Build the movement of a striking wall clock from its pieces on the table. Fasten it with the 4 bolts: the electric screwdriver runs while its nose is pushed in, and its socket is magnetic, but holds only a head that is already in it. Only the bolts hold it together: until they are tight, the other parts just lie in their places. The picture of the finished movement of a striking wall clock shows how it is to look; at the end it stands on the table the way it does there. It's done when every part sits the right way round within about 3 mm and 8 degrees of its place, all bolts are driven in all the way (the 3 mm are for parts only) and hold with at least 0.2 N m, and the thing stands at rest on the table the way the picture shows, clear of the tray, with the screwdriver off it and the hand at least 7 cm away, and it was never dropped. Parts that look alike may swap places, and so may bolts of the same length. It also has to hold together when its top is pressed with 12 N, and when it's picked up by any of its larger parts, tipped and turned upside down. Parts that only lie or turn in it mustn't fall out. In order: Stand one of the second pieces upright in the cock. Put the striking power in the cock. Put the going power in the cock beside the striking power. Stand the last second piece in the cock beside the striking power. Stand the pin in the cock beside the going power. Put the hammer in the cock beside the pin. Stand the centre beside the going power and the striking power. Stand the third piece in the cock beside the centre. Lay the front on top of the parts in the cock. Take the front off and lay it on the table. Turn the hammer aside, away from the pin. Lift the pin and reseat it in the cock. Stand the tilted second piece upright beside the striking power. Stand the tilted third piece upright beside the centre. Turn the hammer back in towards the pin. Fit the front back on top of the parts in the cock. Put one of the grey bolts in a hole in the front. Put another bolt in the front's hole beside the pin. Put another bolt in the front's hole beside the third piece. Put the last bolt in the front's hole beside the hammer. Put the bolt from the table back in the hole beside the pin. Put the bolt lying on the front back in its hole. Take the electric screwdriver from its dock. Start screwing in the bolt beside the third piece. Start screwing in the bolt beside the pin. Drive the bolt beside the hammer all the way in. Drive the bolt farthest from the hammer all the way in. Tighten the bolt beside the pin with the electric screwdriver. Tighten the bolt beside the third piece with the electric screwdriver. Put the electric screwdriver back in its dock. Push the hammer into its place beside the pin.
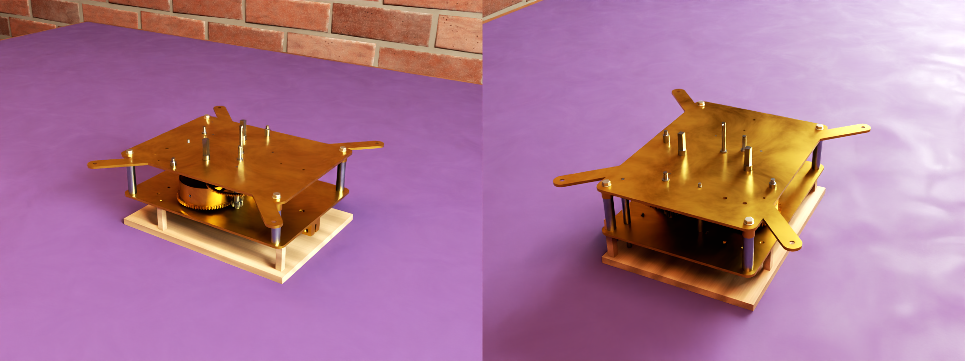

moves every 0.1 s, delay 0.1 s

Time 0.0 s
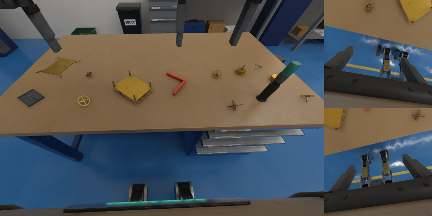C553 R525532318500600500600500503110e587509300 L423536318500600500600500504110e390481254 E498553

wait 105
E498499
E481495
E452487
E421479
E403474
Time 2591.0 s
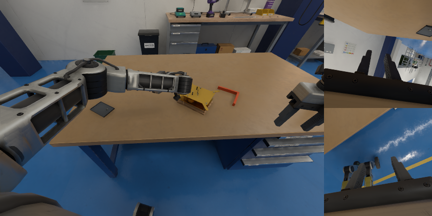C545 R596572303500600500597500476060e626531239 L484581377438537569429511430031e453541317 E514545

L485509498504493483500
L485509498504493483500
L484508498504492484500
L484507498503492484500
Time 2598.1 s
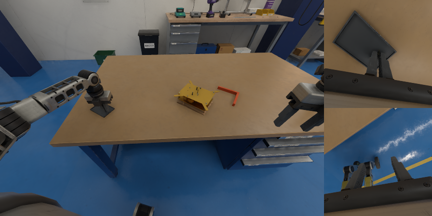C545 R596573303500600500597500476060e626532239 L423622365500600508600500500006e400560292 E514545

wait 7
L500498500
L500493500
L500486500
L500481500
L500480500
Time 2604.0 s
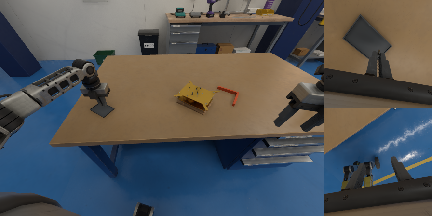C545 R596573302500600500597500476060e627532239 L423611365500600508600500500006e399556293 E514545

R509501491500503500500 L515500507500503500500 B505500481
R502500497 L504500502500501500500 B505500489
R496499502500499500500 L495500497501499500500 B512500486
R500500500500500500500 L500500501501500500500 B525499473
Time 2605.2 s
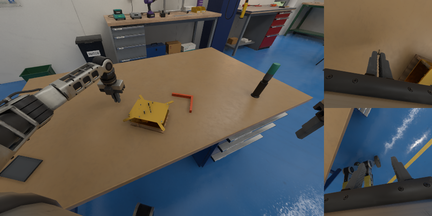C545 R604573291499600500594501466060e629531225 L439611372501600508599500489006e411558301 E514545

R491499513500496499500 L480500490501496500500 B525499471
R487499517500494500500 L474499487500494500500 B511500486
R484499520500494500500 L469499485500494499500
R485499518500495500500 L472499486500495499500
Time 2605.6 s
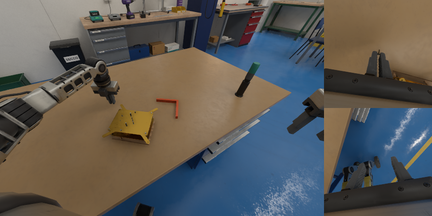C545 R600573297499600500596500471060e628532231 L431611369499600508600501495006e404558297 E514545

R490500512500496500500 L482500491500496500500
R496501506 L492500496
R499500502 L497500498
hold
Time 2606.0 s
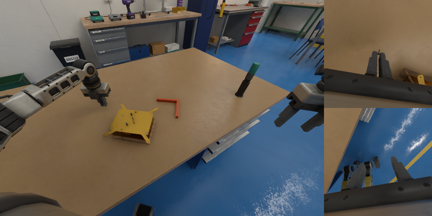C545 R596573302500600499597500476060e626532239 L423611365500600508600500500006e399557292 E514545

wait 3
L500500500
hold
hold
L502499499499497497500
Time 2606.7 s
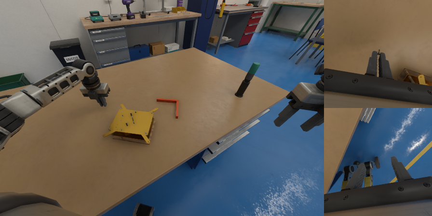C545 R596573303500600500597500476060e626532239 L423611365500600508600500500006e398557292 E514545

L506498497498492492500
L509497495497489489500
L509496495496488489500
L509496495495488488500
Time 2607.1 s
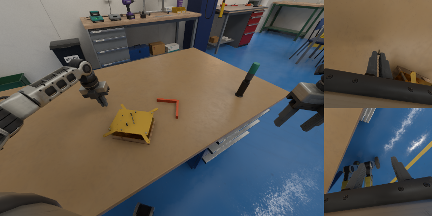C545 R596573303500600500597500476060e626532239 L426610363511599506599489513006e398557292 E514545

L510495495495488488500
L510495495494488488500
L510495495493488488500
L510495496493488488500
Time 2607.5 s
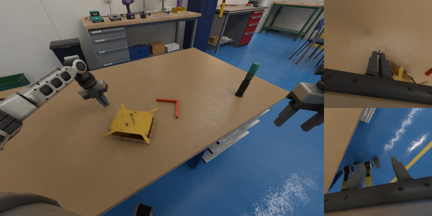C545 R596573303500600500597500476060e626532239 L430607361528596501591473532006e397558291 E514545

L510495496493488489500
L510494495492489489500
L509495495492489488500
L509495496491489488500
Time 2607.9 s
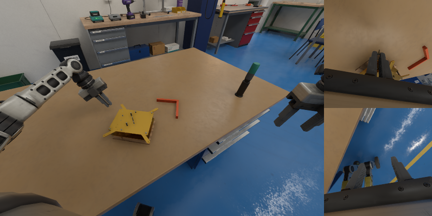C545 R596573303500600500597500476060e626532239 L434605359544590497578463551006e398560290 E514545

L510494496490489489500
L510494495490490490500
L509494495490490490500
L509494496489490489500
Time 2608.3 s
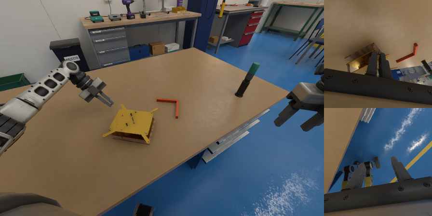C545 R596573303500600500597500476060e626532239 L439602357559580493562461568006e398561290 E514545

L509494496489491489500
L510494496489491490500
L510494496488492490500
L509494496487492490500
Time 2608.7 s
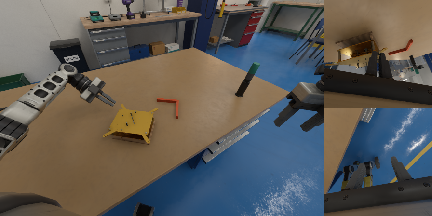C545 R596573303500600500597500476060e626532239 L443600355572568490545465582006e399563289 E514545

L509493496487492490500
L509493495487493490500
L509493495487493490500
L509493496486494490500
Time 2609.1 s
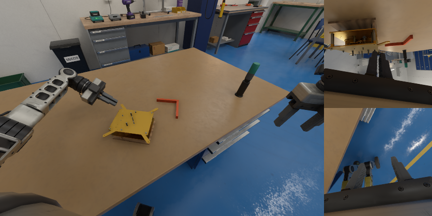C545 R596573303500600500597500476060e626532239 L447597353583554486530477592006e401566289 E514545

L509494495486495490500
L509494495486495490500
L507495496486495491500
L505503498489497493500
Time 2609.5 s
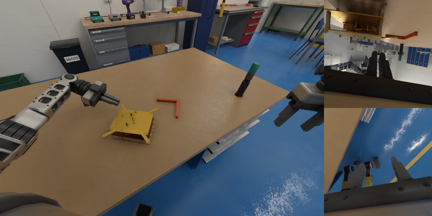C545 R596573303500600500597500476060e626532239 L451594351591537484520493598006e403569288 E514545

L504514499494499496500
L502514499
hold
L500501500
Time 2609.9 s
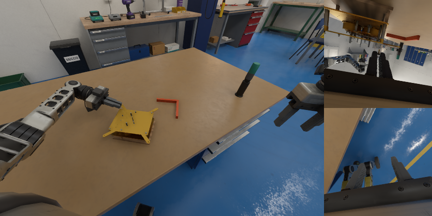C545 R596573303500600500597500476060e626532239 L452598351593531483518500598006e406571289 E514545

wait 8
L500501500
L499504499500499500500
L498507499
L498506500
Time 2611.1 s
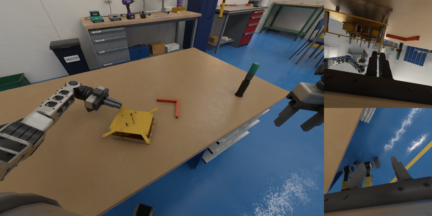C545 R596573303500600500597500476060e626532239 L452599351593532483517500598006e405571289 E514545

L500504500
hold
hold
hold
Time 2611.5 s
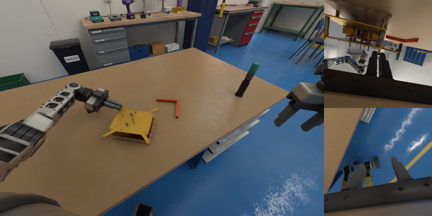C545 R596573303500600500597500476060e626532239 L451601351594531484517500599006e406572289 E514545

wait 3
L500501499
L500502499
L499503500500500501500
L499503500
hold
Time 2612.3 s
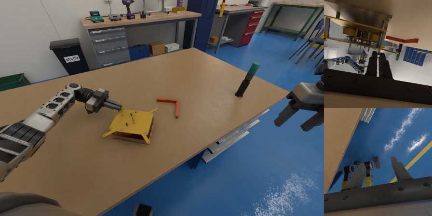C545 R596573303500600500597500476060e626532239 L451601351593532484517500599006e406572289 E514545

hold
hold
hold
hold
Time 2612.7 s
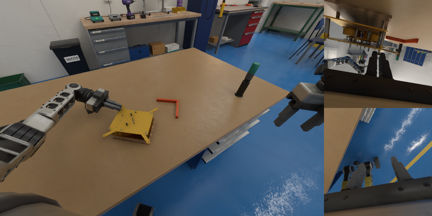C545 R596573303500600500597500476060e626532239 L451601351593532484517500599006e406572289 E514545

hold
L499501500
L499499501
L499498501
hold
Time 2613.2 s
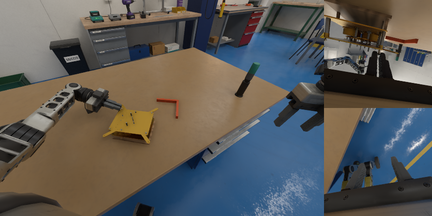C545 R596573303500600500597500476060e626532239 L451601351593532484517500599006e406571289 E514545

L500501500
L500502500
L500503500
L500503499
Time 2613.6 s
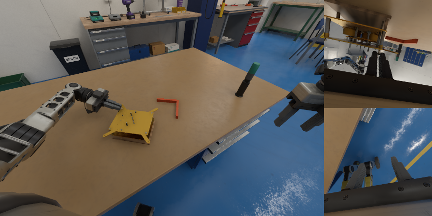C545 R596573303500600500597500476060e626532239 L451601351593532484517500599006e406571289 E514545

hold
hold
hold
hold
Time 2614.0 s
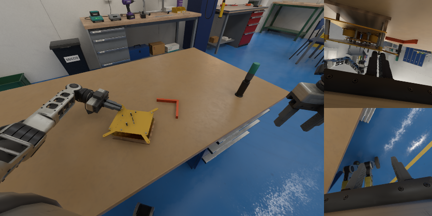C545 R596573303500600500597500476060e626532239 L451602351593532484517500599006e406572289 E514545

hold
hold
L499501500
hold
L500502500
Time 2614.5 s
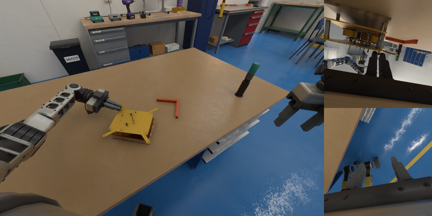C545 R596573303500600500597500476060e626532239 L451602351593532484517500599006e406572289 E514545

L500502500
L500502500
hold
L500502501
L500502502
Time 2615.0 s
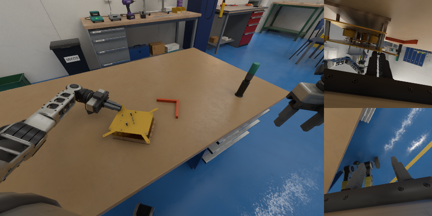C545 R596573303500600500597500476060e626532239 L451602351593532484517500599006e406572289 E514545

L499502502
L498502502
L498502501
hold
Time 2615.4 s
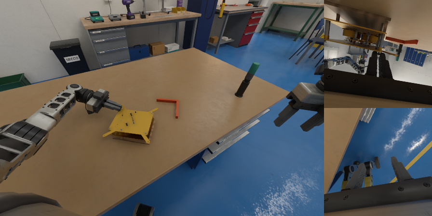C545 R596573303500600500597500476060e626532239 L451602351593532483518500598006e407571290 E514545

hold
hold
hold
hold
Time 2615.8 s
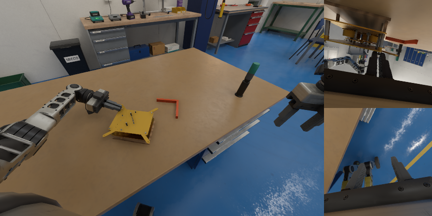C545 R596573303499600500597500476060e626532239 L451602351593532483517500598006e407572290 E514545

hold
hold
L498502500
hold
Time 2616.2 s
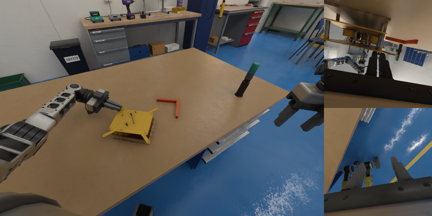C545 R596573303500600500597500476060e626532239 L451602351593532483517500598006e407572290 E514545

L499501499
hold
L500501499
L501501499
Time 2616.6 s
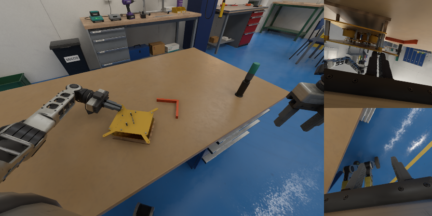C545 R596573303500600500597500476060e626532239 L451602351593532484517500599006e406572289 E514545

L501501500
hold
hold
L501501500
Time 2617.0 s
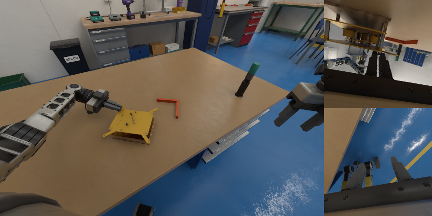C545 R596573303500600500597500476060e626532239 L451602351593532484517500599006e406572289 E514545

hold
hold
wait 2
L501501501
hold
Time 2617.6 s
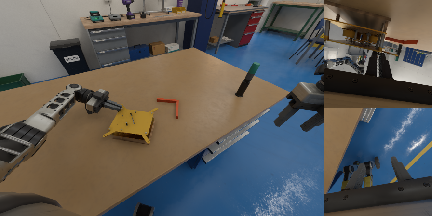C545 R596573303500600500597500476060e626532239 L451602351593532484517500599006e406572289 E514545

L501501502
L500501502
L499501501500500500500
hold
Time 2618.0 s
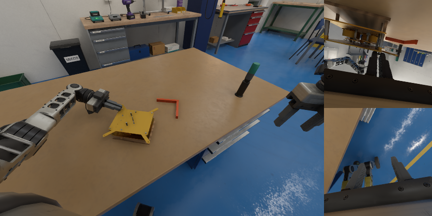C545 R596573303500600500597500476060e626532239 L451602351593532483517501598006e407572290 E514545

hold
L498501500
L498501499
L498501499
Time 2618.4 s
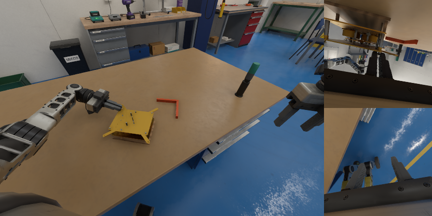C545 R596573303500600500597500476060e626532239 L451602351593532483517500598006e407572290 E514545

hold
L499501498
L500501498
hold
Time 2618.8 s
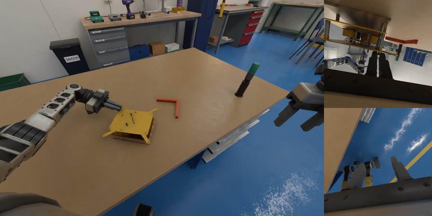C545 R596573303500600500597500476060e626532239 L451602351593532484517500599006e406572289 E514545

L501501499
L501501500
L501501501
hold
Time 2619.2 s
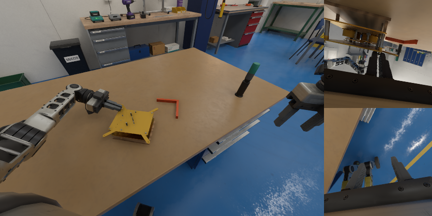C545 R596573303500600500597500476060e626532239 L451602351593532484517500599006e407572289 E514545

L500501502
hold
L499501502
L498501501
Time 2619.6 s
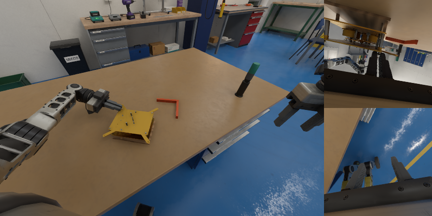C545 R596573303500600500597500476060e626532239 L451602351593532483518501598006e407572290 E514545

L497501501
hold
L497501500
hold
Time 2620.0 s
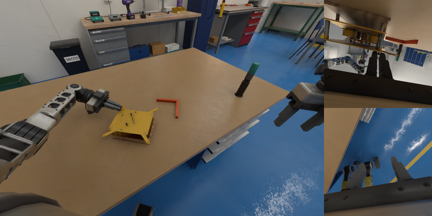C545 R596573303499600500597500476060e626532239 L451602351593531483518501598006e407572290 E514545

hold
hold
hold
hold
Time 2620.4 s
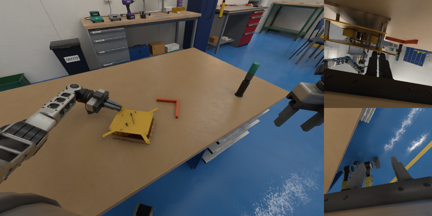C545 R596573303499600500597500476060e626532239 L451602351593531483517500598006e407572290 E514545

hold
L498501500
L498501499e495497499
L499501498
hold
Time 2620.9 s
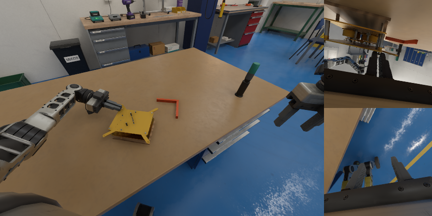C545 R596573303500600500597500476060e626532239 L451602351594531484517500599006e406571289 E514545

L500501499
L501501499
hold
L501501500
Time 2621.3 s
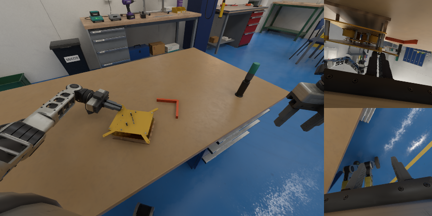C545 R596573303500600500597500476060e626532239 L451602351593532484517500599006e406571289 E514545

L501501501
L500502502
hold
L499502501
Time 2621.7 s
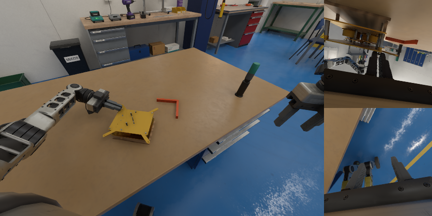C545 R596573303500600500597500476060e626532239 L451602351593532483517501598006e406571290 E514545

hold
L498502501
L498502500
L498502499
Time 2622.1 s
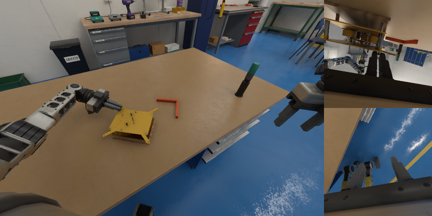C545 R596573303500600500597500476060e626532239 L451602351593531483518500598006e406571290 E514545

hold
L499501499
L499502499
hold
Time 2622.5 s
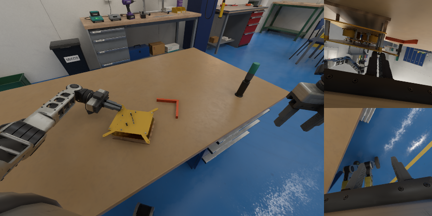C545 R596573303500600500597500476060e626532239 L451602351593532484517500599006e406571289 E514545

L500501499
hold
L501501499
hold
